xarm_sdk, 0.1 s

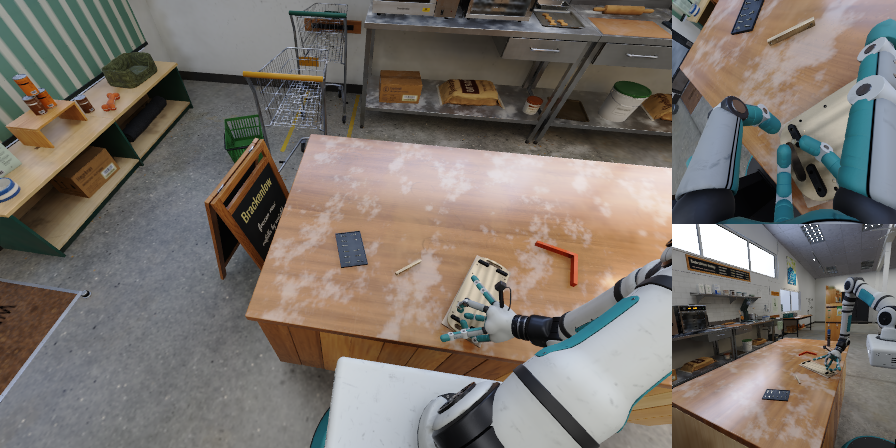R 397 -117 59, 37 67 -64, -30 -57 -76, 31, tips 0 -20 132, 111 -36 130, 15 24 135, -13 19 133, -111 -36 131. Base. Camera 17 196 900, 61 9 -78, 15 -99 0
arm.set_servo_cartesian([396.7, -117.5, 58.7, -130.1, -0.3, -28.3])
arm.set_gripper_position(166)
arm.move_thumb(0.0, -19.7, 132.5)
arm.move_index(111.5, -36.4, 130.4)
arm.move_middle(14.7, 23.6, 135.2)
arm.move_ring(-13.3, 18.5, 133.3)
arm.move_little(-110.6, -35.8, 131.3)
base.move(0.0, 0.0, 0.0)

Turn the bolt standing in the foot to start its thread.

arm.set_servo_cartesian([396.1, -118.1, 63.4, -130.0, -0.3, -28.3])
arm.set_gripper_position(129)
arm.move_thumb(0.0, -19.5, 132.5)
arm.move_index(113.1, -37.0, 128.7)
arm.move_middle(11.5, 16.4, 132.5)
arm.move_ring(-12.2, 16.1, 132.4)
arm.move_little(-113.8, -37.1, 128.0)
base.move(0.0, 0.1, 0.0)
